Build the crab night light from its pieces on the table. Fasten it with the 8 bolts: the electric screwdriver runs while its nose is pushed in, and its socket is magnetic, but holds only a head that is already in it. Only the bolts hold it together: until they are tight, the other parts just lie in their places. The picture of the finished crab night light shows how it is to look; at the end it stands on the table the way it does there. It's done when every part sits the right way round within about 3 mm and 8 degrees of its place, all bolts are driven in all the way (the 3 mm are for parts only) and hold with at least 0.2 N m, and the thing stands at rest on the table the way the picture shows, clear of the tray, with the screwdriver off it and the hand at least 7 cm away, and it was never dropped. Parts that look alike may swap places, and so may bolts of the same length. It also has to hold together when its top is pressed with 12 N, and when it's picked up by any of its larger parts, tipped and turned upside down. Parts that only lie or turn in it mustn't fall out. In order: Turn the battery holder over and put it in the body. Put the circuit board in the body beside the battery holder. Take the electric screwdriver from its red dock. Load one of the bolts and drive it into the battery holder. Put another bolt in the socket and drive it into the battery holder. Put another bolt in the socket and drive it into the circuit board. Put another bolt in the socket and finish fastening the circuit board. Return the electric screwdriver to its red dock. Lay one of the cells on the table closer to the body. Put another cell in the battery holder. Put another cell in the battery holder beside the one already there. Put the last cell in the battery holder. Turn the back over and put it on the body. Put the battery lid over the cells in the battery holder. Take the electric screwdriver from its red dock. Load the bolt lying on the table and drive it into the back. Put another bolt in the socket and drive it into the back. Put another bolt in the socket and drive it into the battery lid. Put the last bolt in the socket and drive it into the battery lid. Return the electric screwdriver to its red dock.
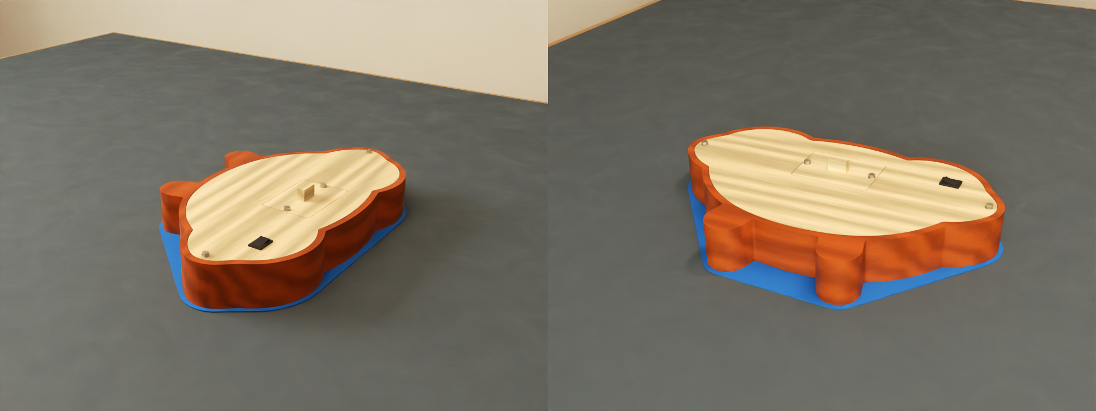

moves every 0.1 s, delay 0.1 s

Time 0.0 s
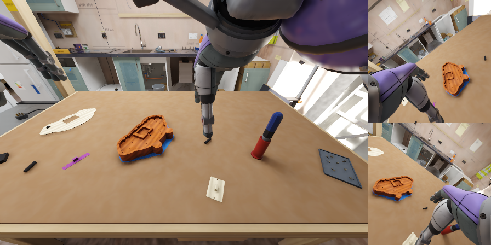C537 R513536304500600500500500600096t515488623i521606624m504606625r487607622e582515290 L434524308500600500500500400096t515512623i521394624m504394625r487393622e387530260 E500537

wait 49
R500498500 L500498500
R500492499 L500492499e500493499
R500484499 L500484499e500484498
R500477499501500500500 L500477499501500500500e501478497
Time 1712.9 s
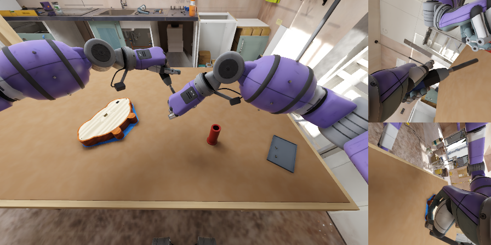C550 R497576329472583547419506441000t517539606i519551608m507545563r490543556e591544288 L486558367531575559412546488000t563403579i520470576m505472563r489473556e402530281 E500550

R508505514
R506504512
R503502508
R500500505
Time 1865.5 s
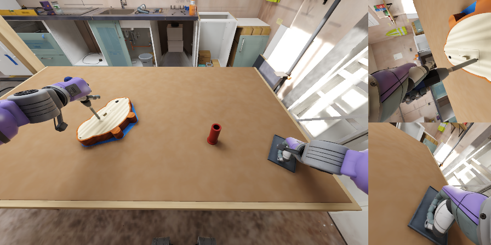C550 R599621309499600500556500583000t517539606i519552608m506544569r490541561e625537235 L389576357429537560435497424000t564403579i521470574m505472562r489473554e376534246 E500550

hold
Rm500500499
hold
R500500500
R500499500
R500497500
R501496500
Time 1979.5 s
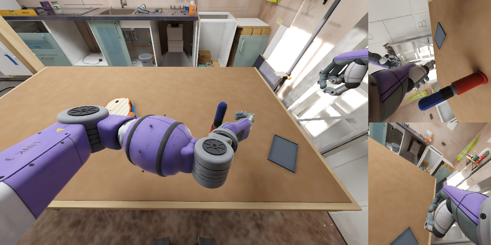C550 R599554327500600500518500598003t517534607i518560608m506543572r490541564e625526236 L533578319491538592400495492000t564404580i523419605m505416611r486421606e443559296 E500550

Rt500488501m500501502
Rt500494501
Rt500498500i500501500m500500501
hold
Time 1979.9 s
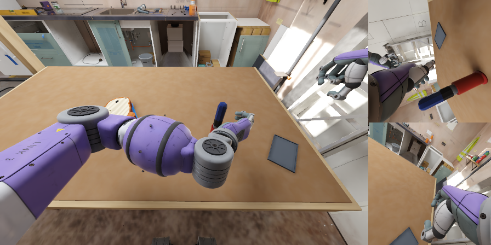C550 R599554327500600500518500598025t517519607i516574608m506544574r490541566e625526236 L533578319491538592400495492000t564404580i523419605m505416611r486421606e443559296 E500550

hold
hold
hold
hold
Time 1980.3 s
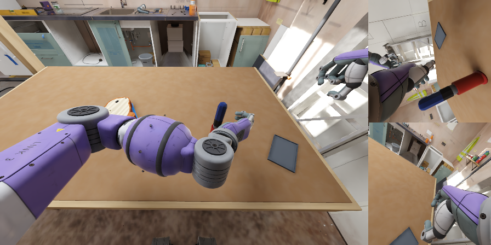C550 R599554327500600500518500598025t517519607i516574608m506543574r490541566e625526236 L533578319491538592400495492000t564404580i523419605m505416611r486421606e443559296 E500550

hold
hold
hold
hold
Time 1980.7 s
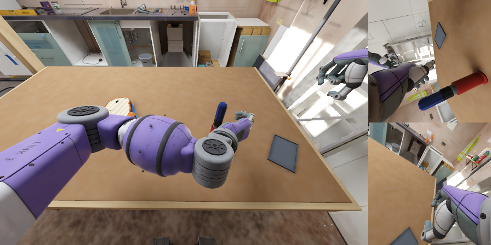C550 R599554327500600500518500598025t517519607i516574608m506543574r490541566e625526236 L533578319491538592400495492000t564404580i523419605m505416611r486421606e443559296 E500550

done
